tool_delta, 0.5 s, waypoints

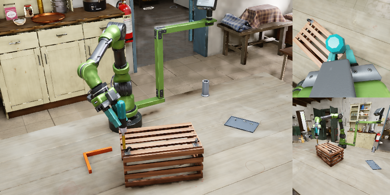R -125 695 1164, 52 79 -33, -54 0 -84, 29. Camera 981, -2 46 89, 100 4 0

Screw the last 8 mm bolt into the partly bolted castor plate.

R502500503499500500471
